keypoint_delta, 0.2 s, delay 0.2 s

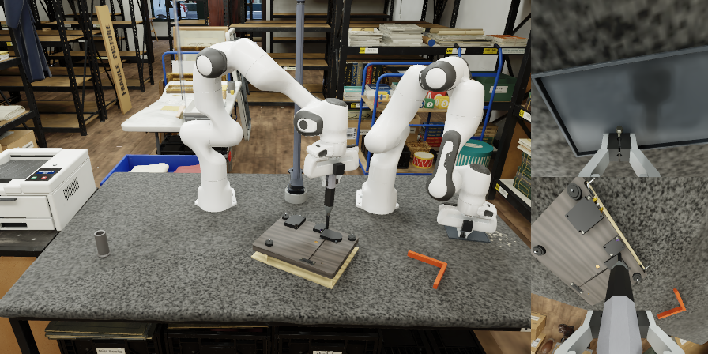R 228 613 1228, 1 100 -3, 92 0 40, 32. L 764 863 1272, 0 100 0, 94 0 -35, 2. Camera 879, 0 44 90, 100 0 0

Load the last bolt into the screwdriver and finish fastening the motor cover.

R499502500511500505493499497 L500498500504499498496499502
